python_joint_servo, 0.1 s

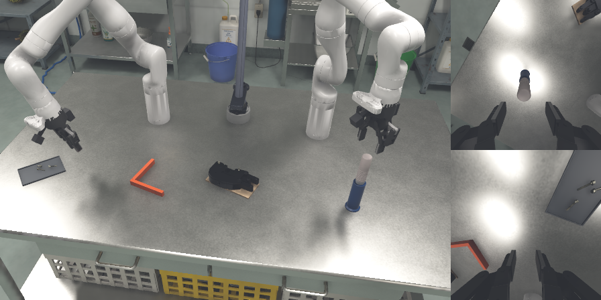R joints -23 36 17 98 -18 63 18, 411 -521 118, -13 23 -96, -52 -85 -14, 32. L joints 31 22 65 98 -21 73 91, 445 432 273, 0 0 -100, -80 -60 0, 62. Camera 1390 157 978, -76 -12 -64, -15 99 0
right.servo_j([-0.400, 0.622, 0.292, 1.717, -0.310, 1.105, 0.308])
right.gripper.move(0.032)
left.servo_j([0.549, 0.382, 1.130, 1.711, -0.358, 1.277, 1.581])
left.gripper.move(0.062)

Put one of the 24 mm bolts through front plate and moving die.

right.servo_j([-0.380, 0.628, 0.354, 1.725, -0.315, 1.038, 0.185])
